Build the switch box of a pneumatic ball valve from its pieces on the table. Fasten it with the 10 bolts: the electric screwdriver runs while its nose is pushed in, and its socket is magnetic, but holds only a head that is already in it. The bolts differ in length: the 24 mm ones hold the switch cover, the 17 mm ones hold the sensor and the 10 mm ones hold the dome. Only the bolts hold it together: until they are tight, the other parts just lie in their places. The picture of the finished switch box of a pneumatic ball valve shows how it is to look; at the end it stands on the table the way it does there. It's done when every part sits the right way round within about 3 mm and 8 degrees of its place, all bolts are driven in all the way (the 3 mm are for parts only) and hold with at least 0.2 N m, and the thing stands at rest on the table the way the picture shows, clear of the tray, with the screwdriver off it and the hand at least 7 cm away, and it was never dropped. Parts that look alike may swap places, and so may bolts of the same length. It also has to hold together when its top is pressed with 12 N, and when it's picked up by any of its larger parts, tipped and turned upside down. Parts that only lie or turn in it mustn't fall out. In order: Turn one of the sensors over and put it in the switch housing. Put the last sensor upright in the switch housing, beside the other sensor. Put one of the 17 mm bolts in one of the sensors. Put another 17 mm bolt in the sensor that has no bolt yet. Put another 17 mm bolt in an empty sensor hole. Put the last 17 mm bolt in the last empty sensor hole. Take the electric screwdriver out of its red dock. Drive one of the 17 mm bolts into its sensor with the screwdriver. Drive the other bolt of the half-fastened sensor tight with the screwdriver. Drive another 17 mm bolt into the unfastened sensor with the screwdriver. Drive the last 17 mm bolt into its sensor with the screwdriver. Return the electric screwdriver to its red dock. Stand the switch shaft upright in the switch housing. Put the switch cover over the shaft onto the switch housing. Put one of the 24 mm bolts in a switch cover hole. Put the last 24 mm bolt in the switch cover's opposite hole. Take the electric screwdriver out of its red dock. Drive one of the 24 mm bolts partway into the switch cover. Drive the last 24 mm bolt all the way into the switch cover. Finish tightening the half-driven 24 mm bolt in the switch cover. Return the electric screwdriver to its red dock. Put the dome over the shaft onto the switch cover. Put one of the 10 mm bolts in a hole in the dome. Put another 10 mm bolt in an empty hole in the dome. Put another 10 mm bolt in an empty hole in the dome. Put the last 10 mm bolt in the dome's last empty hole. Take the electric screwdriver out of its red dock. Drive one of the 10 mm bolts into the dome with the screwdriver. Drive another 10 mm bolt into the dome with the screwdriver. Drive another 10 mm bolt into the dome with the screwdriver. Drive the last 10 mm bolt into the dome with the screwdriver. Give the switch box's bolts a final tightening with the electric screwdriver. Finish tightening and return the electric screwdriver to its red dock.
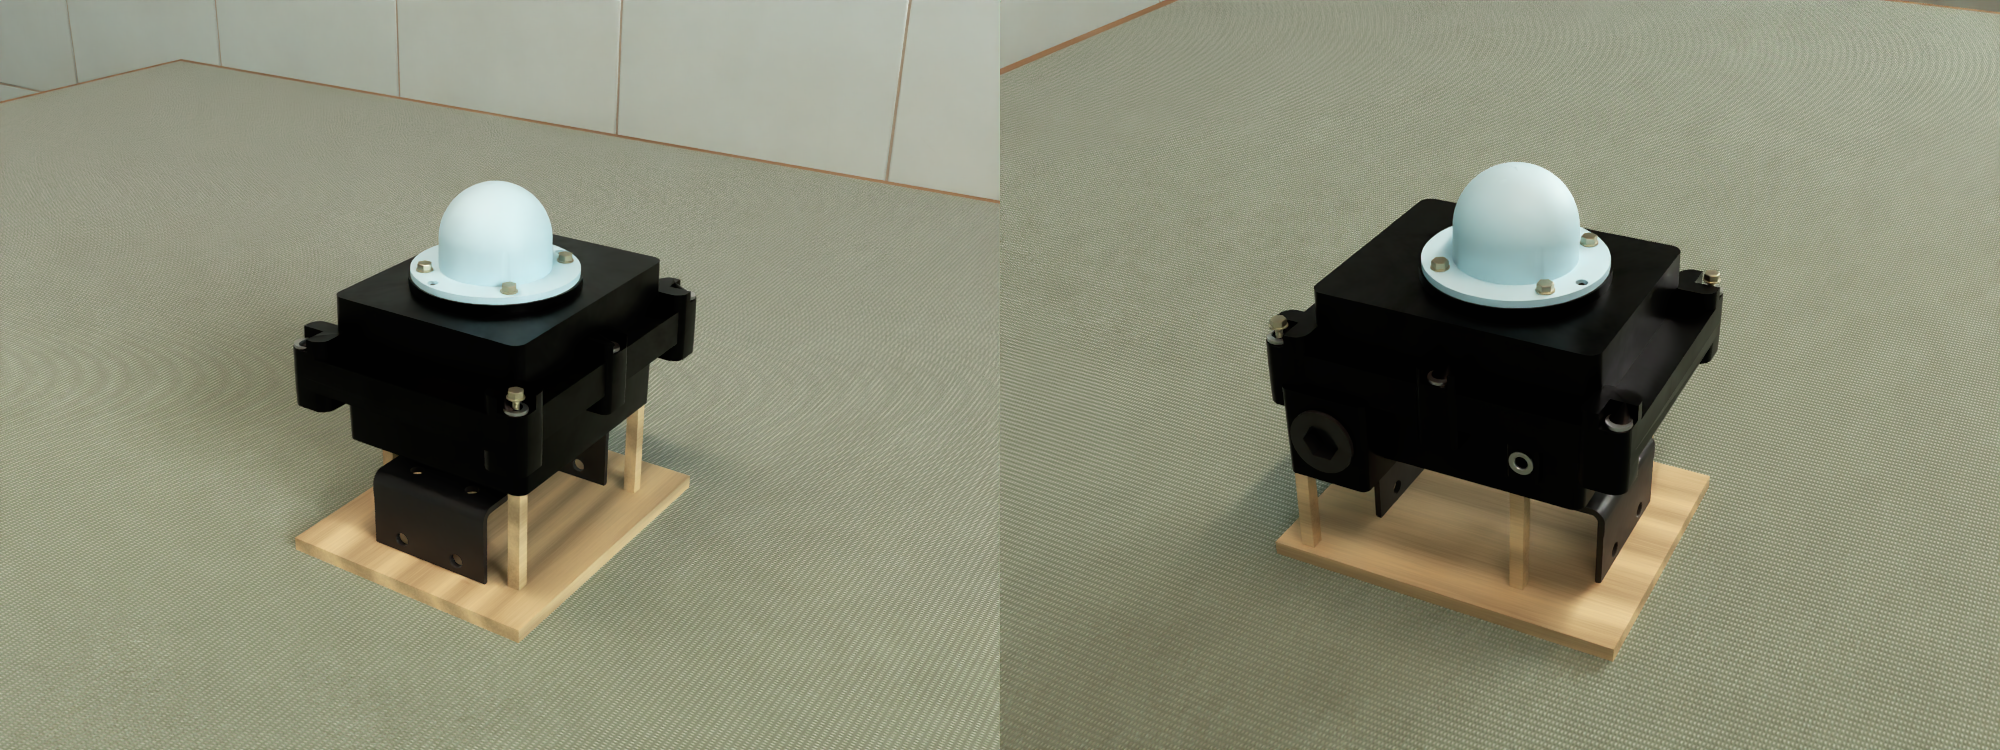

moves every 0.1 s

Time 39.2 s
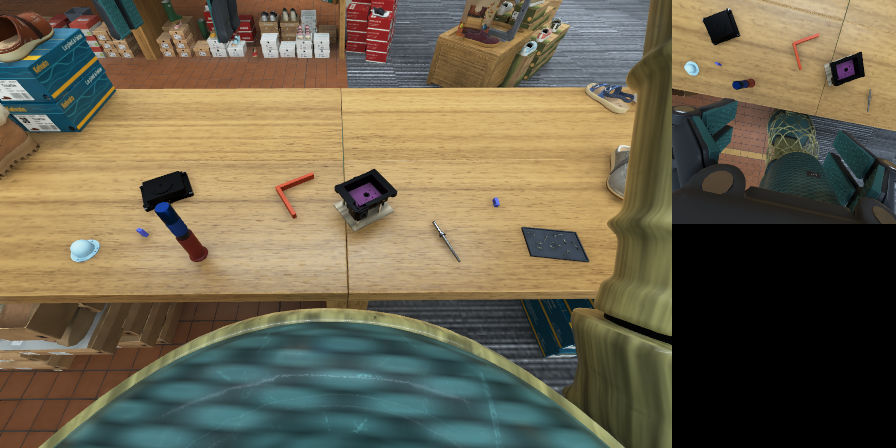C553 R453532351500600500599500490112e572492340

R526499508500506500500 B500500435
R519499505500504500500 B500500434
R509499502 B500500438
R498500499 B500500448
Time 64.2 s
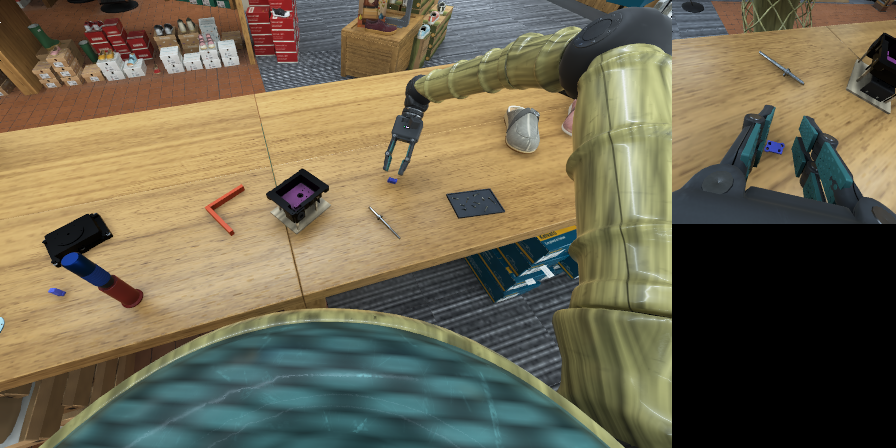C553 R544649418471571436409500541035e595544359

R500508499
R500502500500500500500
hold
hold
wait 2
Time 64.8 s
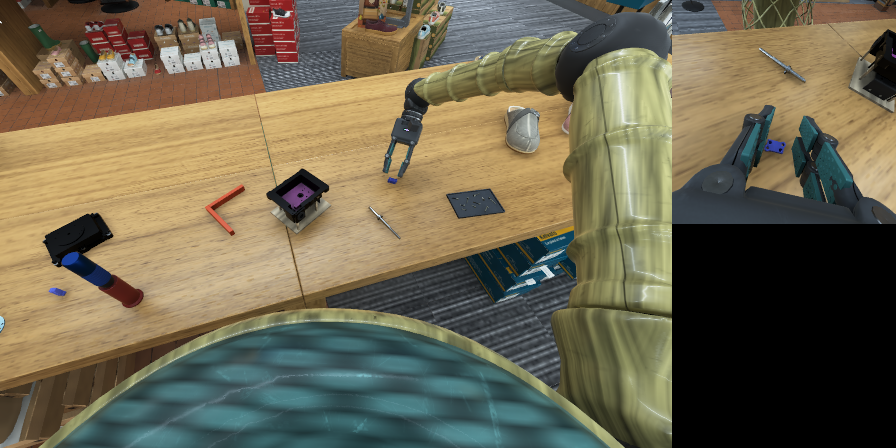C553 R544650418471571435409500541035e595545359

hold
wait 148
R500501500498500501500
R501503502493500503500
R502505503488500505500
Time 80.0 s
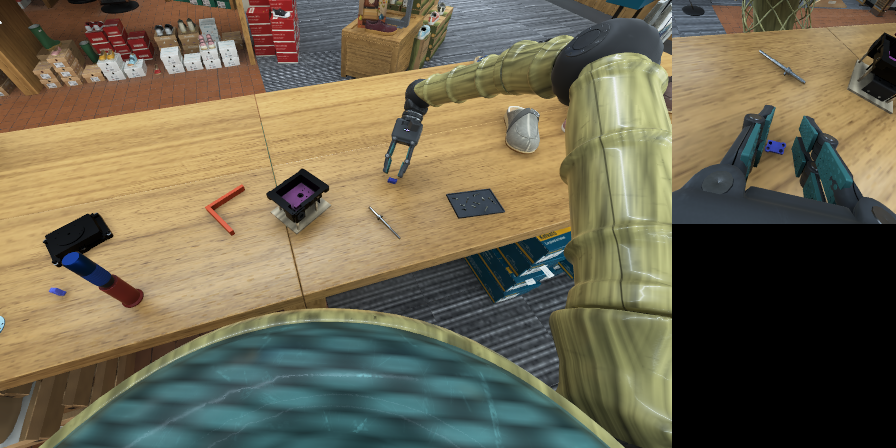C553 R544650418470569434409500541035e594548360

R504507504486500506500
R504508503487500506500
R502508502490500505500
R500509501493500503500
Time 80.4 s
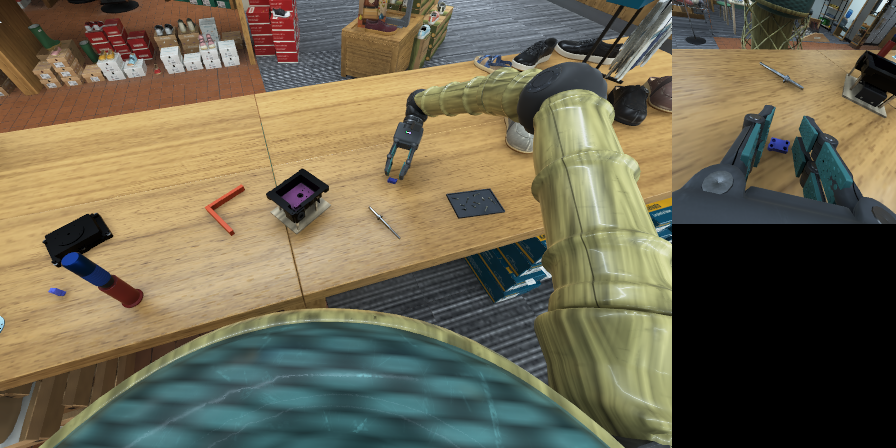C553 R546653420465553423409500542035e590564363

R499509500
R499507500
hold
hold
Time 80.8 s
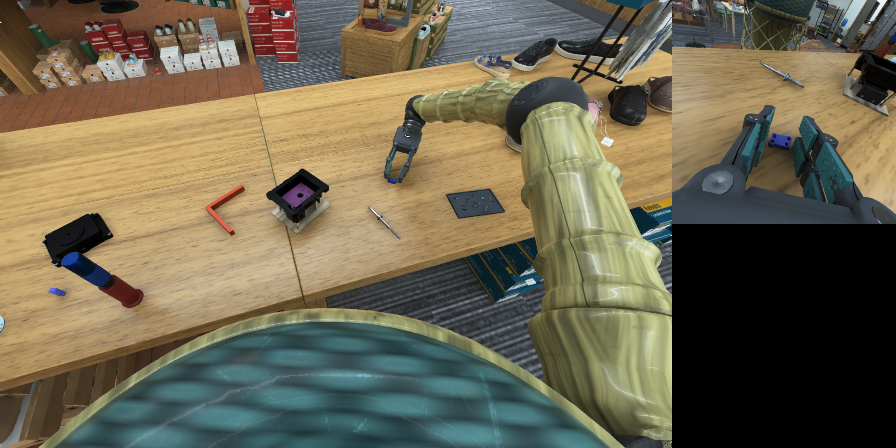C553 R546656420464549420409500542035e588568364

hold
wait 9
R499500500500500500481
hold
hold
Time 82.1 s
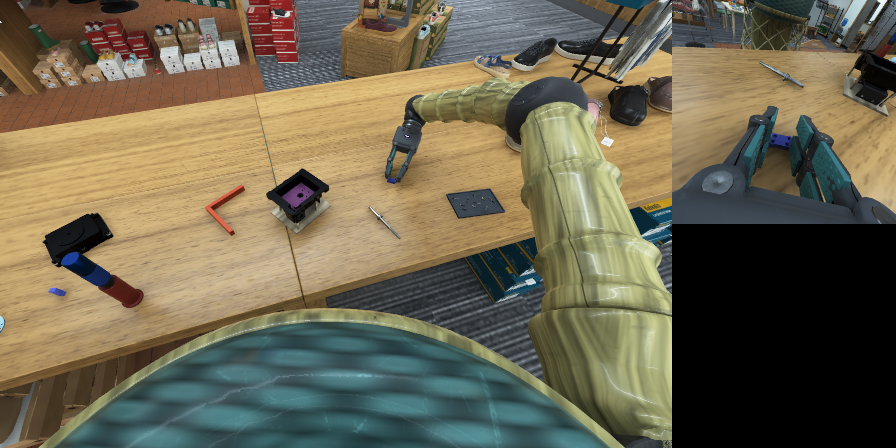C553 R545656420464549421409500542027e588568364

hold
R500498499
R500493499
R500490500
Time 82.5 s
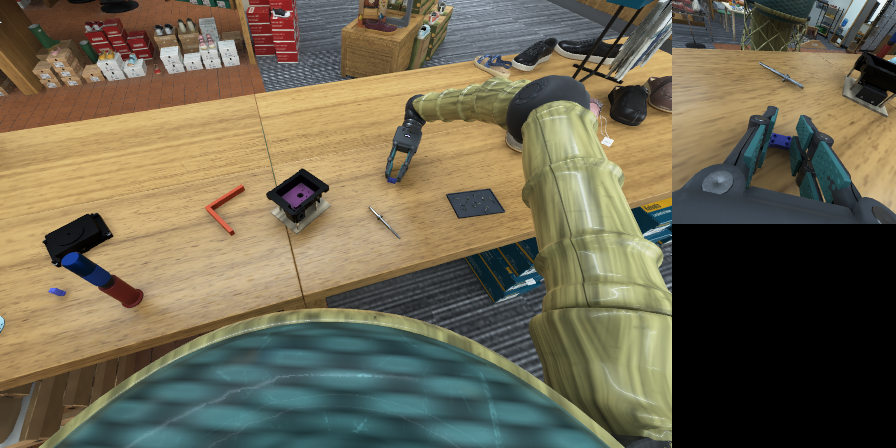C553 R545655420464549420409500542027e589567364

R499493500
R499498500
hold
hold
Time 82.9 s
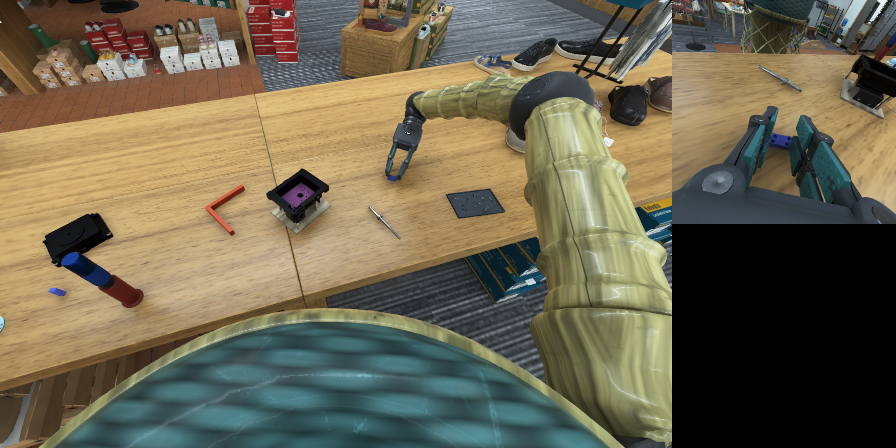C553 R545654420464549420409500542027e589566364

hold
hold
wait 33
R499499499505502498500
R499499497511504495500
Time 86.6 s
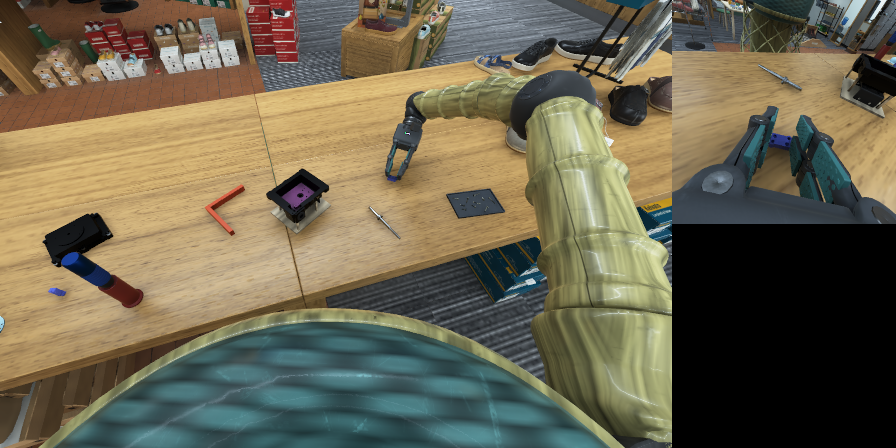C553 R545654420464551422409500542027e590564363

R498498495518506491500
R497499495523508488500e519437483
R496499495525510486500
R496499495525510484500
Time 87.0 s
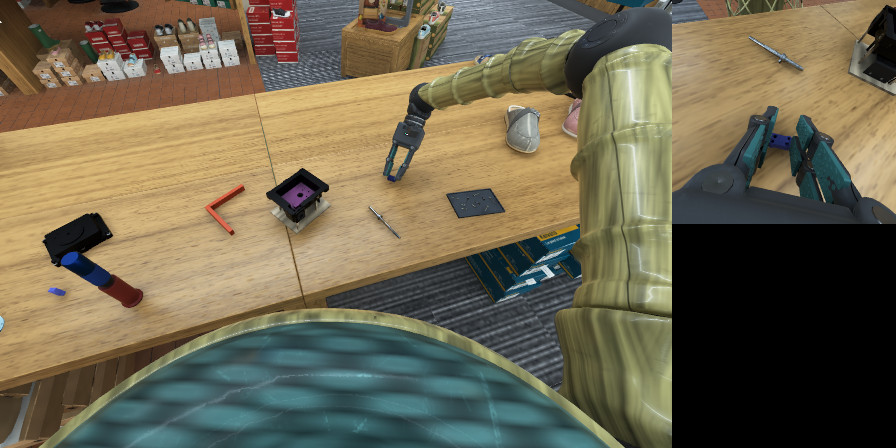C553 R544654418467577446415500552027e597540357

R496500495524510483500
R495501495523510483500
R494503496523509482500
R495503496522509481500
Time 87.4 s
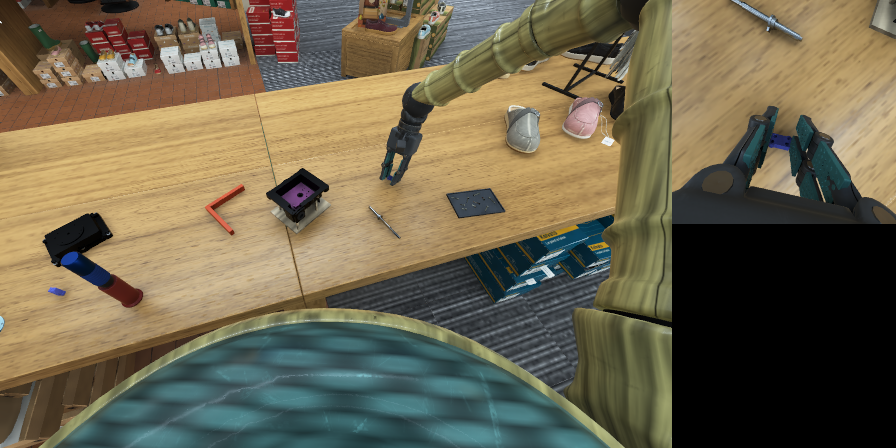C553 R542655416484597480424500565027e589515350

R496503497521509480500e434455491
R496503498520509480500e426465493
R496504499516507483500
R496503499512506487500
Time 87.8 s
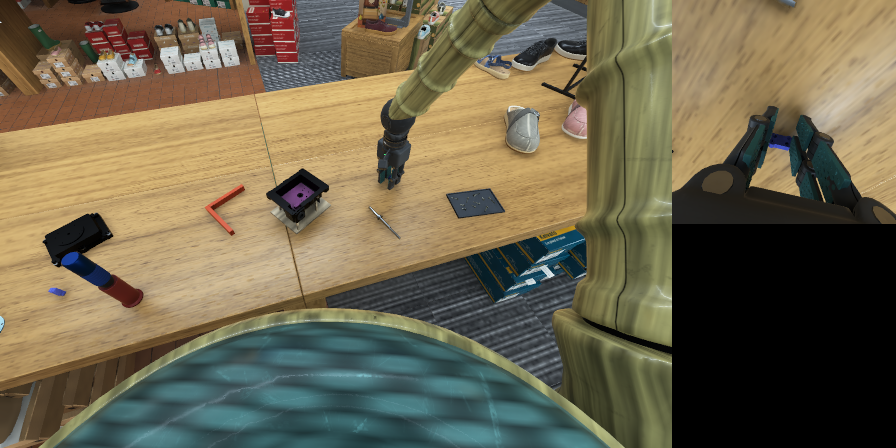C553 R541657415509599508433500574027e560500347

R497503500507504492500
R499504500503501496500
R501504501
hold
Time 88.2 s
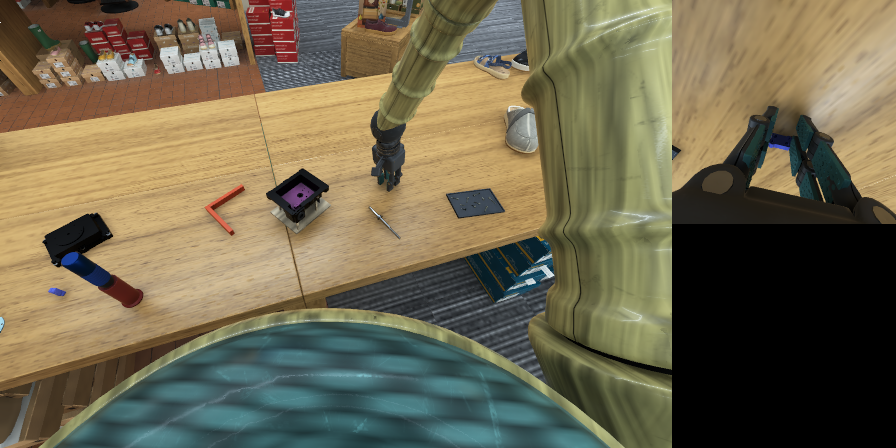C553 R540658414517597515435500576027e544498346

hold
hold
R499501501500500500515
R499501501500500500508
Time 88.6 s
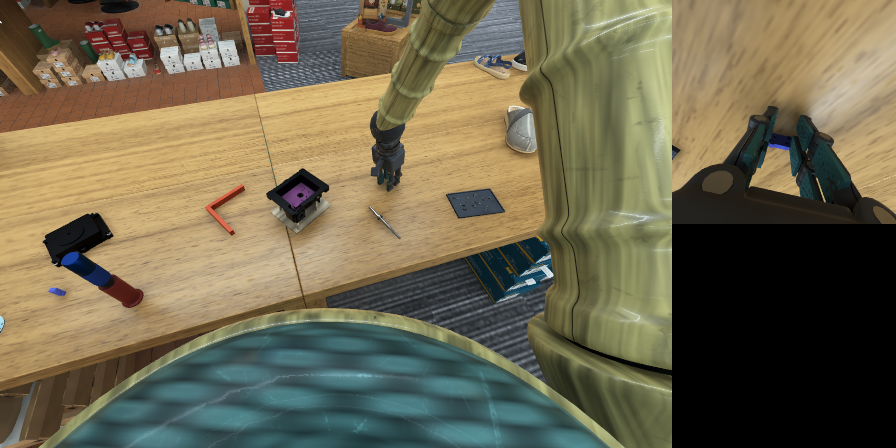C553 R540658415517597515435500576027e544499346

hold
hold
hold
R500495499
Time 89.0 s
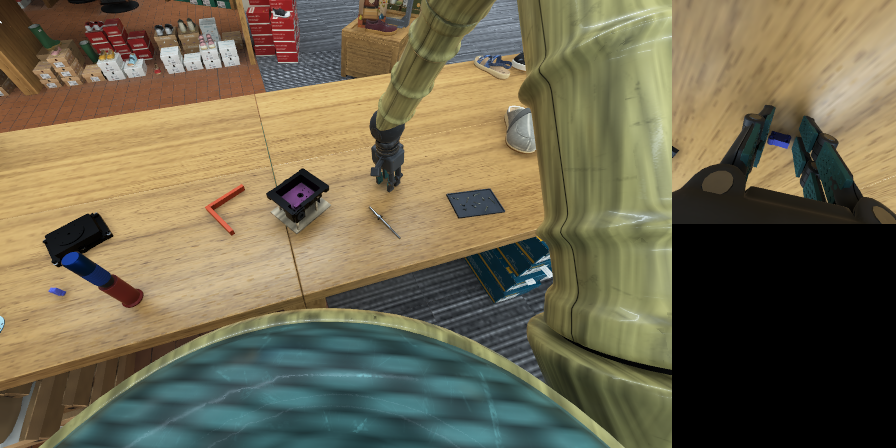C553 R540658415517597515435500576035e544499346

R500488499
R500486499
R500488500
R500494500
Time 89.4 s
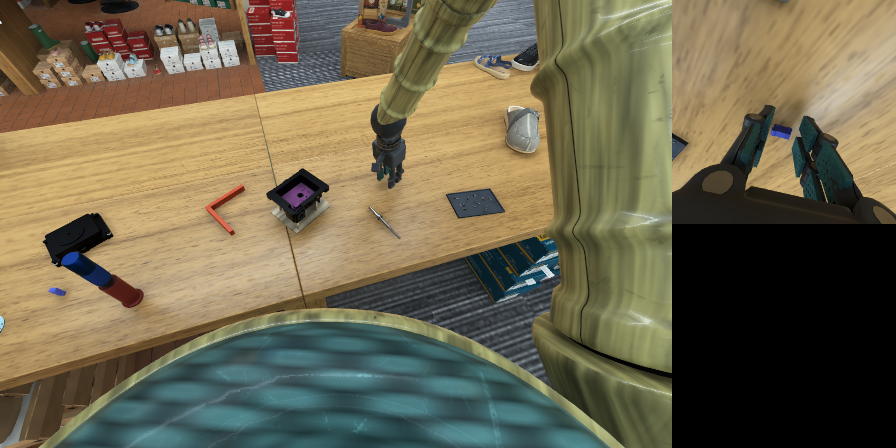C553 R540653415517597515435500576035e545495344

hold
hold
hold
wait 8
R500499500498500502500
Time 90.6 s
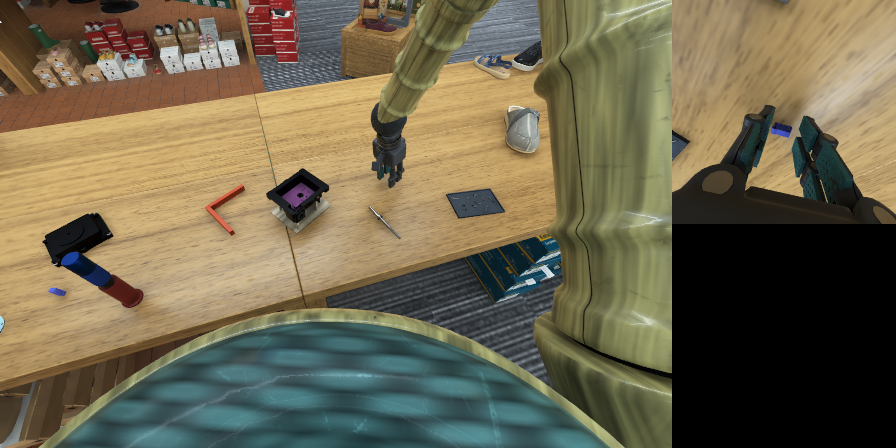C553 R540653415517597514435500576035e546495344

R500496501494500506500
R503494502490500512500
R504492502486500517500e578517505
R505490502483500520500e569522504
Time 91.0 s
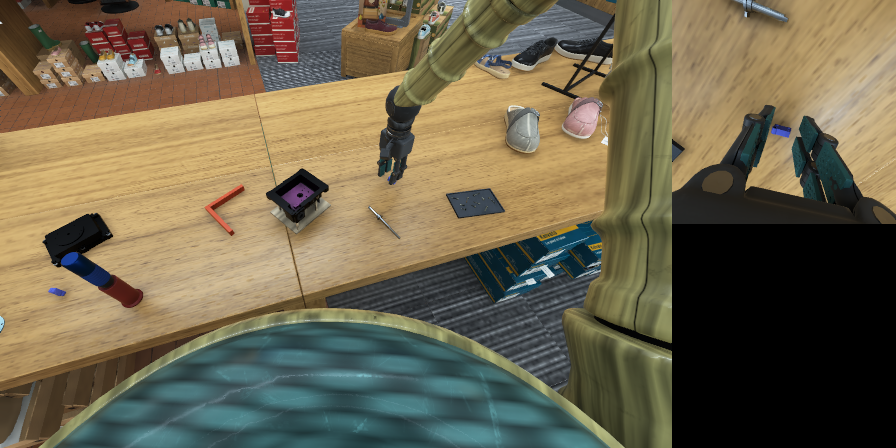C553 R541650415499600498435501576035e569499345

R502489503481500522500e568532505
R502489504480500524500
R506490504480500525500
R507492505480500524500
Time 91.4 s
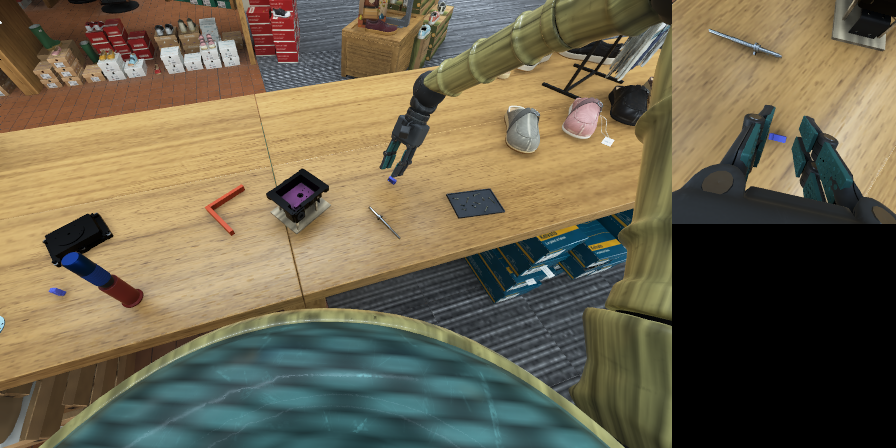C553 R542646417466589470435500576035e597516348

R505496505481500523500
R504503504483500520500
R503510502489501513500
R500514501495501506500
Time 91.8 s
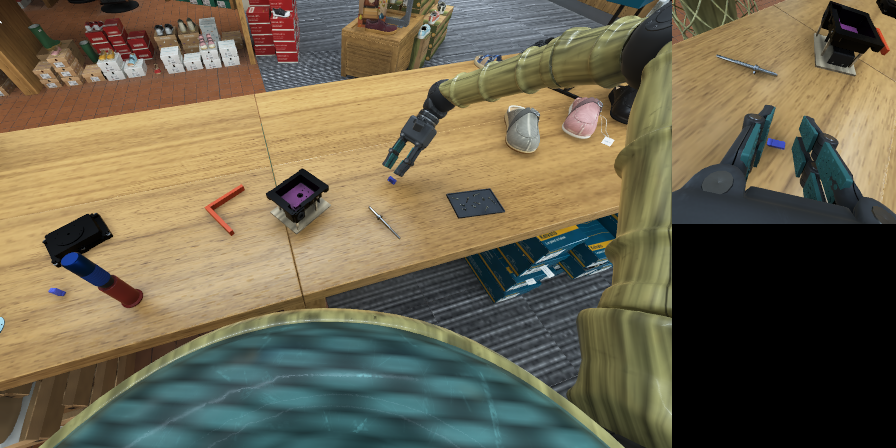C553 R544648418447571454435500576035e608536351

R498508499
R498502499
hold
hold
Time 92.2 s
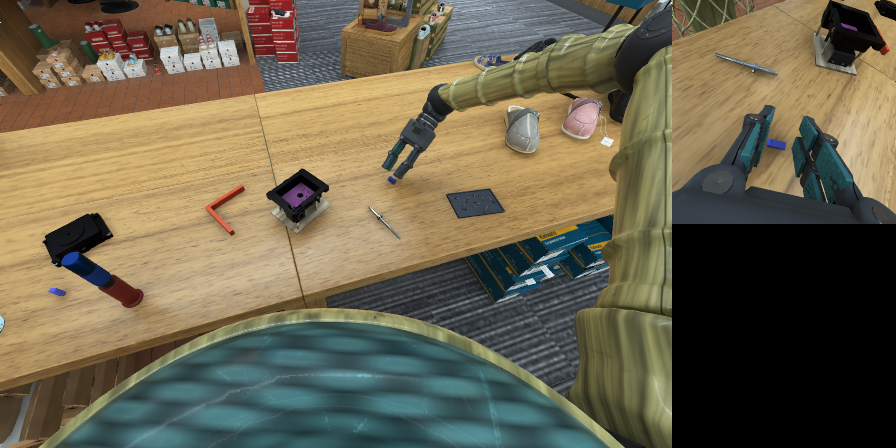C553 R544649418446571454435500576035e608539352

hold
hold
hold
hold
R500500500
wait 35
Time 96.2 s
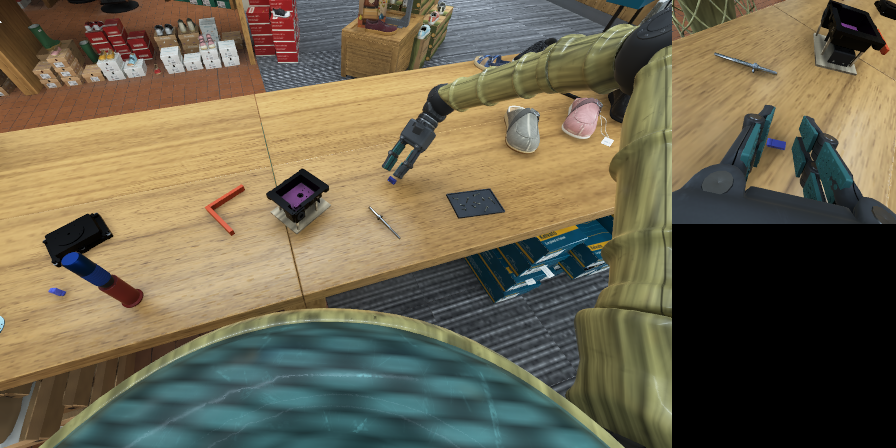C553 R544649418446571454435500576035e609539352

R500500500499499502500
R501502501495499506500
R502505502492499509500
R504507503490498511500
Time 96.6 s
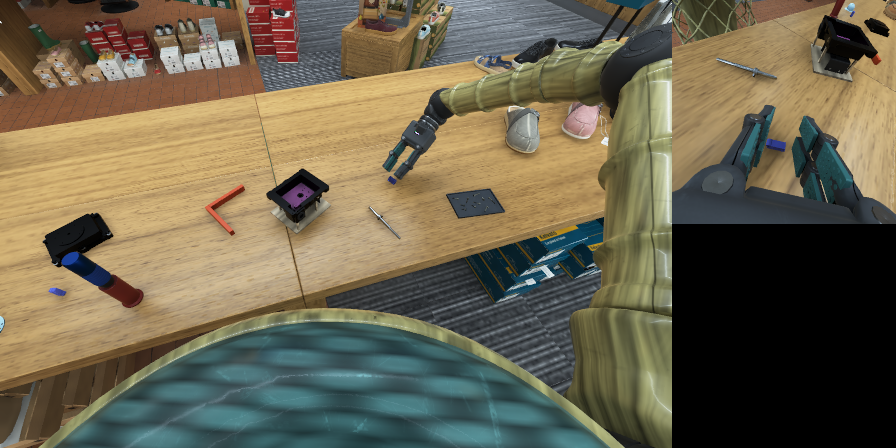C553 R545650419441562448434500575035e609546354

R503507502490498511500
R502508501492499509500
R501509501495499506500
R500509500497500503500
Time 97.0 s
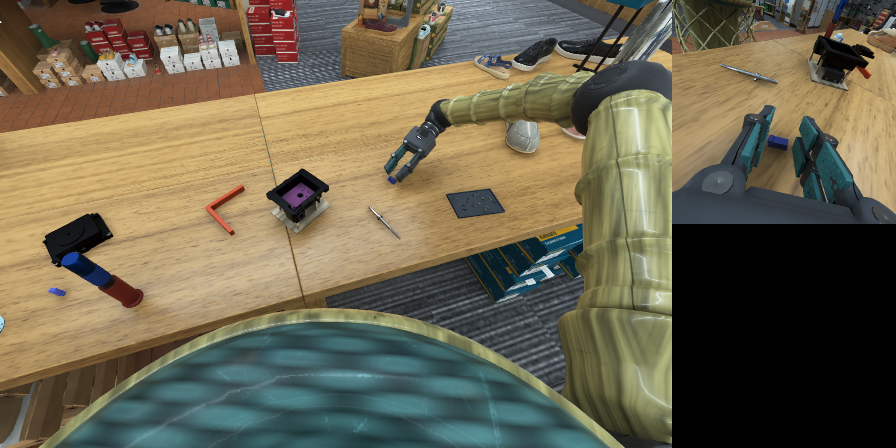C553 R546654420436549441432500574035e608559356

R499508499
hold
R499501500
hold
hold
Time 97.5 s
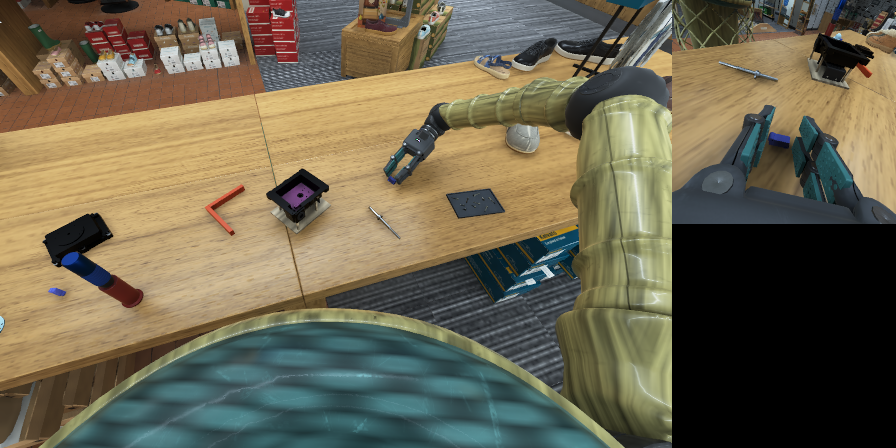C553 R546656420435548441433500574035e608561357

hold
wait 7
R500499500500500500481
hold
hold
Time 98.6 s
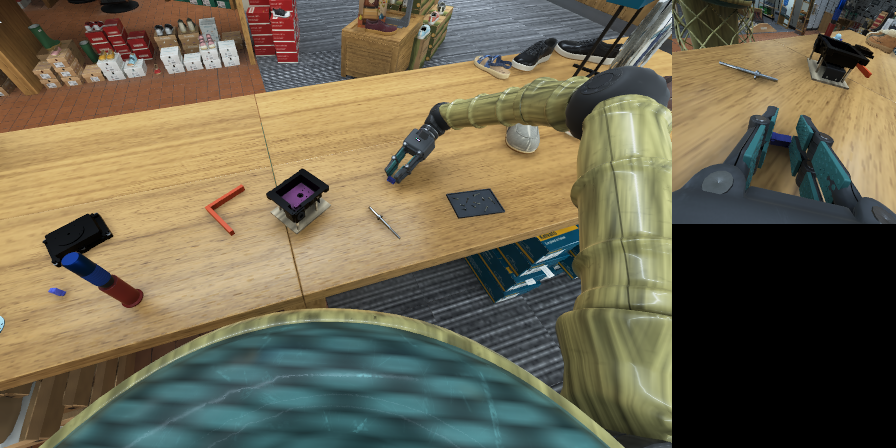C553 R546655420435548441433500574027e608561357

hold
R499498499
R499493499
R500490499
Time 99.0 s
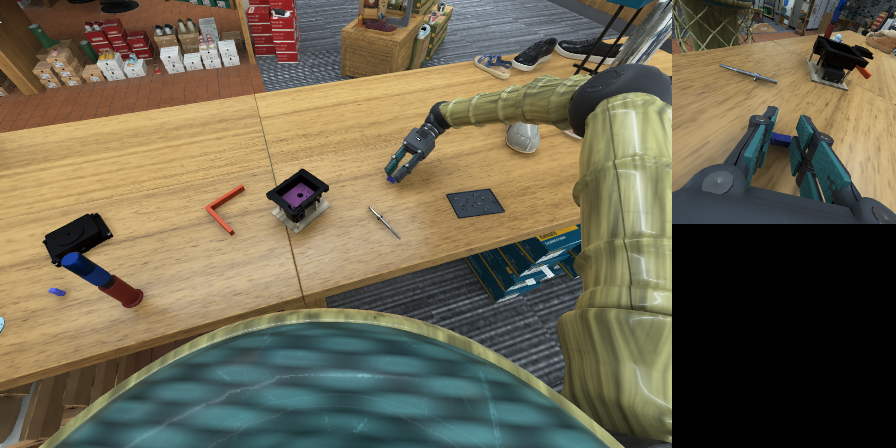C553 R545654420435548441433500574027e608560356

R500493500
hold
hold
R500499500
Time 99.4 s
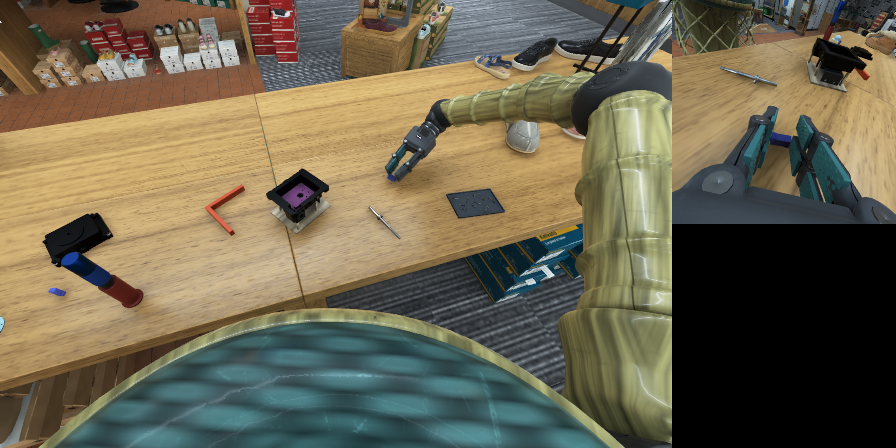C553 R546653420435548441433500574027e608559356

hold
hold
hold
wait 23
R499500499503497497500
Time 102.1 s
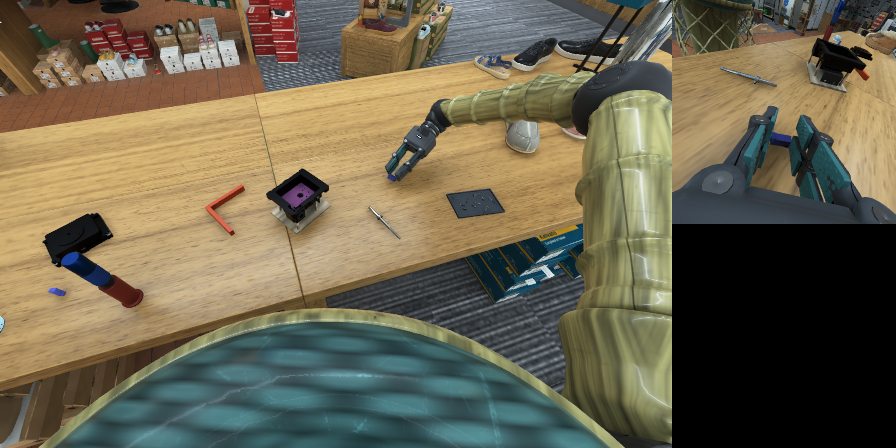C553 R546652420435548441433500574027e608559356

R497500498508493493500
R495499497513488488500
R495499496518484484500
R496499495522482483500
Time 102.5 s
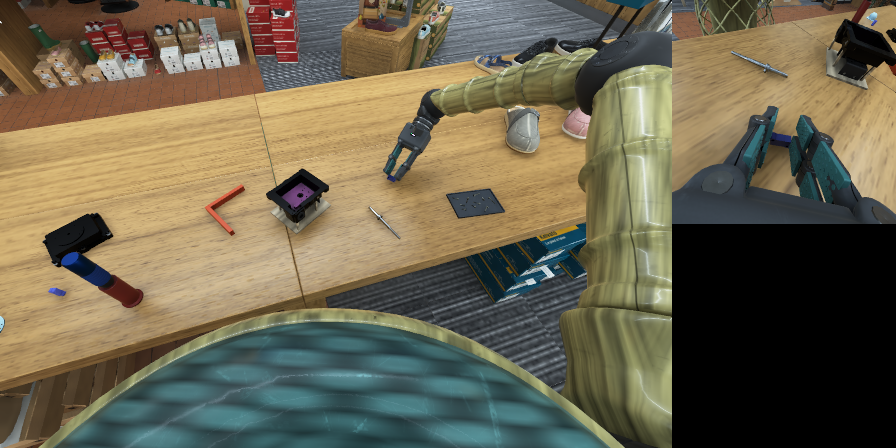C553 R544653418454567442422500562027e603547357

R496499495524481484500e475446495
R498500494525481485500
R498502494525481487500
R499503494526481489500
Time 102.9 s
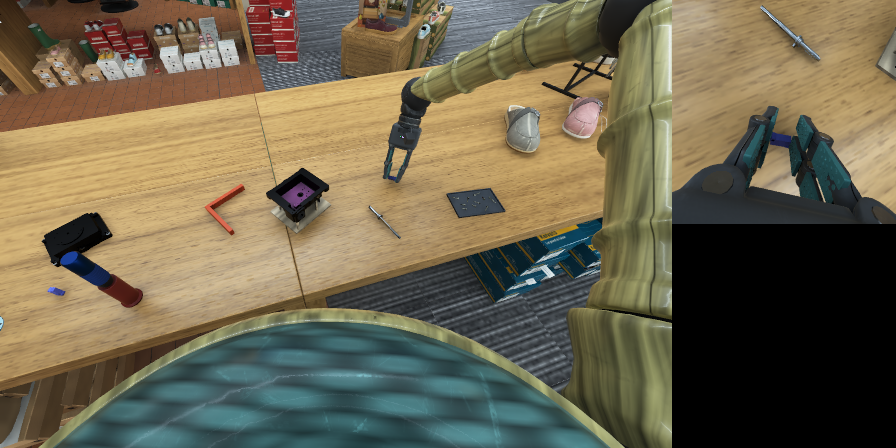C553 R543653416485592463407500538027e594525353

R500504494527481491500
R501504493527482493500
R502504494528482495500
R502504495525483498500
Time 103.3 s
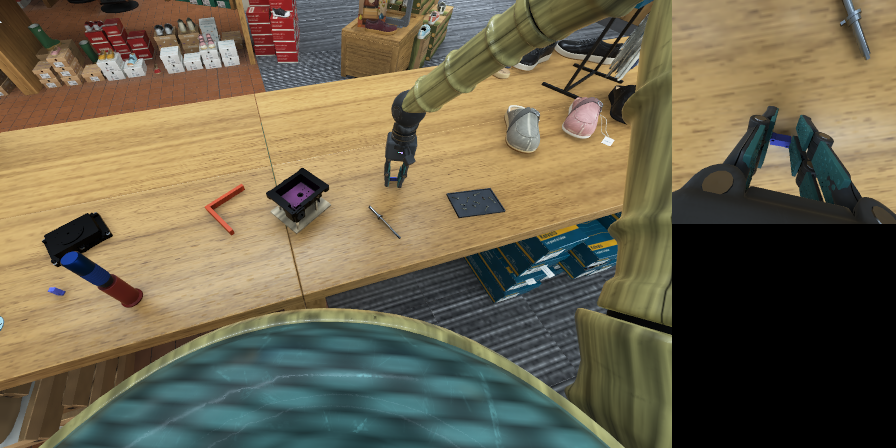C553 R544655414500600501401500510027e585506347

R502504496521486499500
R502505497514491500500
R500505499506496500500
hold
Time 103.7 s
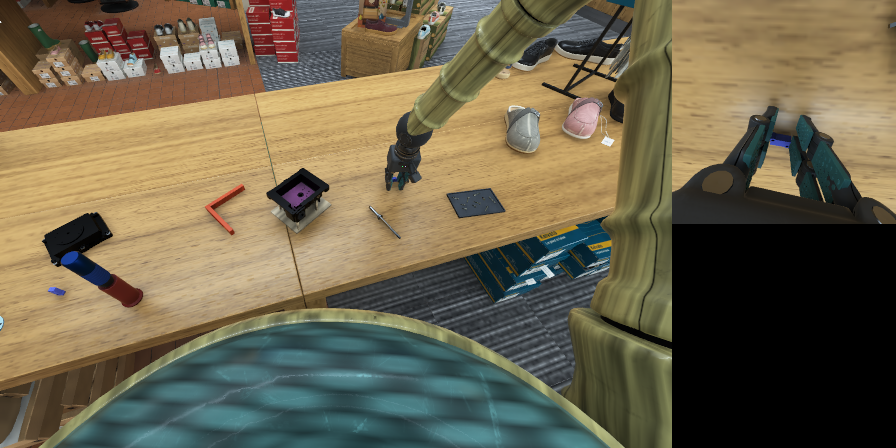C553 R545657413499598522400500496027e573498344

hold
hold
hold
hold
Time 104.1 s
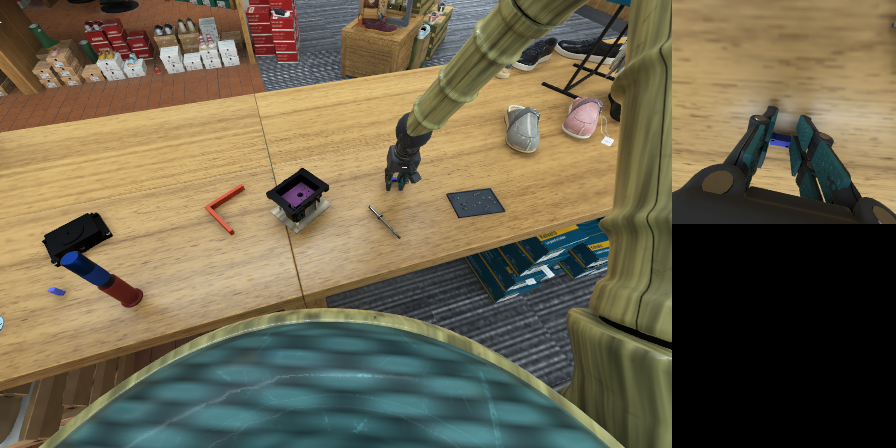C553 R545658413499598522400500496027e572498344

R500500500500500500515
R500500500500500500508
hold
hold
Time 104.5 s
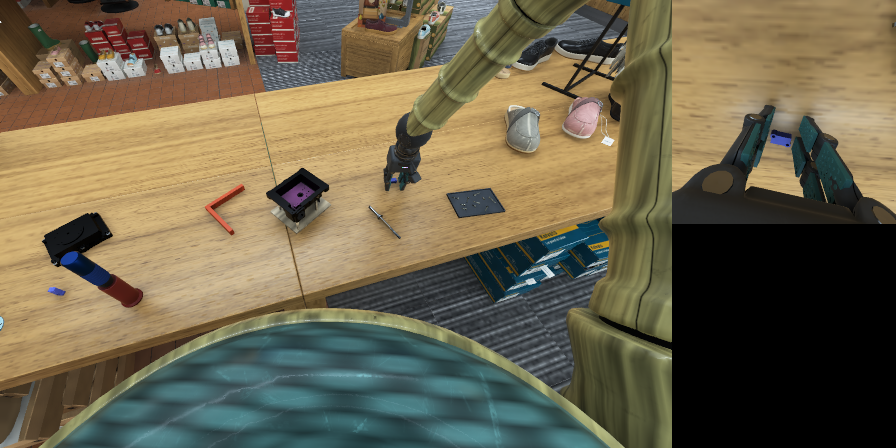C553 R545658413499598522400500496035e572498344

R500497499
R500490499
R500486500
R500487500
